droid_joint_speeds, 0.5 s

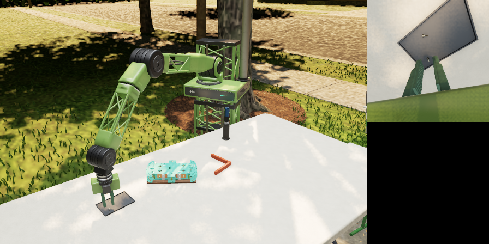R joints 3 72 65 0 44 -48, 1077 -54 786, 0 0 -100, -71 71 0, 23. Torso joints 786. Base. Camera 1864 714 1641, -81 -41 -41, -44 90 -2

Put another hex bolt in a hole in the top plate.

[0.01, 0.04, 0.01, 0.00, -0.04, -0.04, 0.87, 0.000, 0.000, 0.000, 0.000]
